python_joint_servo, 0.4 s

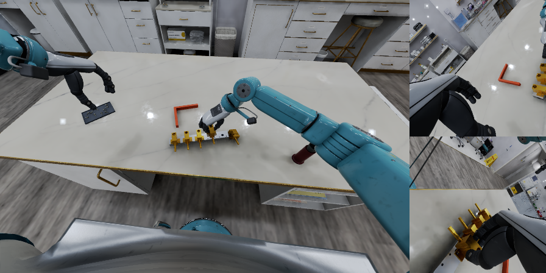R joints 73 17 -69 80 84 -67 -59, 518 14 80, 21 3 -98, -32 95 -4, 15, tips 16 32 124, 21 62 125, 5 61 125. L joints 54 77 -22 127 76 -83 32, 453 339 273, 0 1 -100, -99 17 0, 60, tips 15 -9 125, 21 -85 126, 4 -84 126. Torso joints 250. Base. Camera 163 7 533, 57 6 -82, 10 -100 0
right.servo_j([1.270, 0.300, -1.213, 1.399, 1.468, -1.163, -1.034])
right.gripper.move(0.015)
right.move_thumb(0.016, 0.032, 0.124)
right.move_index(0.021, 0.062, 0.125)
right.move_middle(0.005, 0.061, 0.125)
left.servo_j([0.946, 1.349, -0.377, 2.218, 1.329, -1.451, 0.567])
left.gripper.move(0.060)
left.move_thumb(0.015, -0.009, 0.125)
left.move_index(0.021, -0.085, 0.126)
left.move_middle(0.004, -0.084, 0.126)
torso.move(0.250)
base.move(0.000, 0.000, 0.000)

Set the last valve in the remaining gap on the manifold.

right.servo_j([1.256, 0.275, -1.205, 1.324, 1.492, -1.169, -1.024])
right.gripper.move(0.001)
right.move_thumb(0.017, 0.047, 0.119)
right.move_index(0.020, 0.051, 0.123)
right.move_middle(0.005, 0.057, 0.123)
left.servo_j([0.944, 1.350, -0.377, 2.218, 1.330, -1.450, 0.567])
left.move_thumb(0.015, -0.010, 0.125)
